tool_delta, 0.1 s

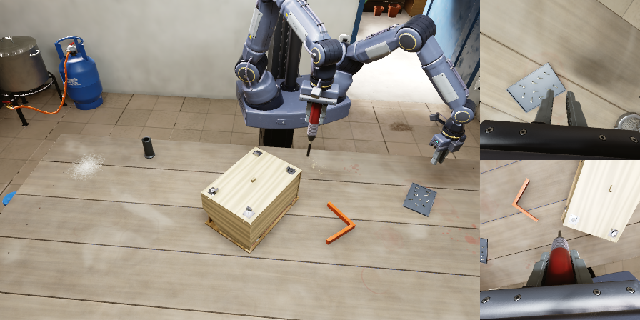R 245 656 924, 0 100 0, -97 0 26, 32. L 758 889 988, -1 100 0, 95 1 33, 19. Base. Camera 1033, 1 67 74, 100 -1 0

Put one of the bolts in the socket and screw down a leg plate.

R504459501500500500490 L493493513500500532495 B500500500
